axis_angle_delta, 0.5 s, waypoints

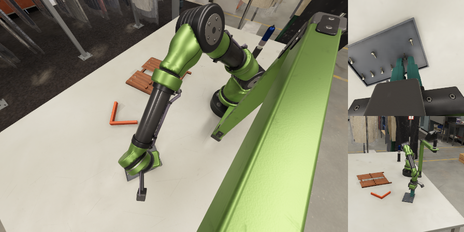R 128 459 16, 4 -4 -100, -64 -77 1, 10. Camera 19 448 528, 28 -38 -88, -80 -59 0

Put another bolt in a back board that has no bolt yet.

position: 0.1 -0.1 0.4; rotation: 0.85 0.44 0.30 0.1; gripper: 0.0
